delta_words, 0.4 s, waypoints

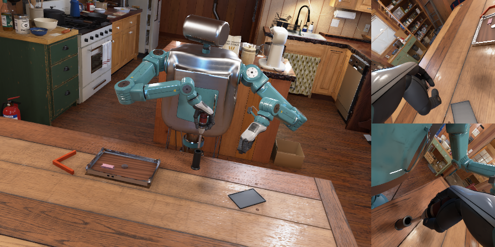R 161 671 1361, -3 100 -3, 100 3 8, 25, tips 16 25 124, 24 66 125, 6 66 124. L 329 668 1150, 0 100 0, 65 0 76, 2, tips 18 -35 107, 18 -60 108, 7 -43 74. Base. Camera 911, 5 44 90, 99 -12 0

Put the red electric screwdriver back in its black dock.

R down 16 away 10 tipaway 0 close 14t502533487i498488497m500486494 L right 0 open 1t500499500i500500500m500500500 B500501500
